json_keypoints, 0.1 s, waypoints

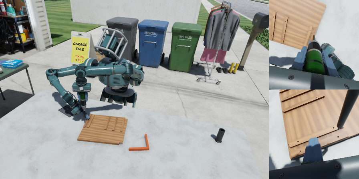R 428 -63 40, 0 71 -70, 100 0 0, 0. L 483 -45 245, 0 -3 -100, 29 -96 2, 35. Base. Camera 1360 534 930, -83 -21 -51, -27 96 4
{"right": {"points": [427.4, -148.0, 124.1, 417.6, -62.5, 39.9, 437.6, -62.5, 39.9]}, "left": {"points": [483.7, -42.4, 364.7, 491.2, -71.8, 245.4, 475.2, -19.2, 244.1]}, "base": [0.0, 0.0, 0.000]}

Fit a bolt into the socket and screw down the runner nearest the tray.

{"right": {"points": [426.8, -148.1, 116.1, 416.7, -62.7, 31.8, 436.7, -62.6, 31.8]}, "left": {"points": [489.3, -50.9, 359.3, 491.7, -60.9, 239.3, 486.5, -41.6, 239.2]}, "base": [0.3, -0.2, 0.000]}
